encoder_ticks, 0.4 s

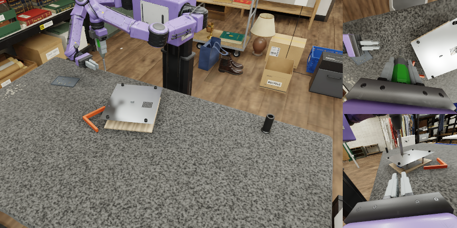R joints 88 66 45 92 36 -79 64, 423 -219 120, 0 99 -11, 100 0 1, 12. L joints 88 -1 103 80 -48 -128 116, 441 -109 271, -1 0 -100, 18 98 0, 33. Torso joints 757. Base. Camera 1252 941 919, -62 -45 -65, -60 80 1
3055,2802,2559,3093,2457,1147,2773,12,3054,2031,3216,2955,1501,592,3372,33,757,0,0,2048

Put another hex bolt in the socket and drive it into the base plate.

3097,2766,2571,2991,2319,1075,2706,12,2980,2205,3234,3082,1471,580,3321,23,765,0,0,2048
